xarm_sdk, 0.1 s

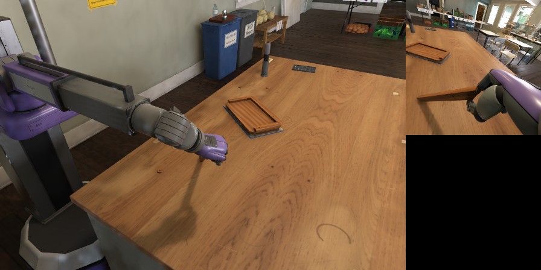R 815 137 182, -29 27 -92, 70 72 -1, 0, tips 16 39 119, 17 54 120, 7 33 70, -8 28 65, -17 31 56. Base. Camera 1155 -381 698, -47 67 -58, 82 57 -2
arm.set_servo_cartesian([815.3, 137.1, 182.0, -179.7, -23.4, 135.7])
arm.set_gripper_position(0)
arm.move_thumb(16.0, 39.0, 118.7)
arm.move_index(17.0, 54.0, 120.3)
arm.move_middle(6.6, 32.8, 70.0)
arm.move_ring(-8.2, 28.4, 64.6)
arm.move_little(-16.7, 31.1, 56.3)
base.move(0.0, 0.0, 0.0)

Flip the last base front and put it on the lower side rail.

arm.set_servo_cartesian([833.0, 119.4, 144.1, -179.8, -16.8, 135.3])
arm.move_thumb(15.8, 44.4, 118.6)
arm.move_index(17.6, 50.4, 120.0)
arm.move_middle(6.6, 33.0, 69.5)
arm.move_ring(-8.4, 28.5, 62.9)
arm.move_little(-16.0, 31.1, 57.1)
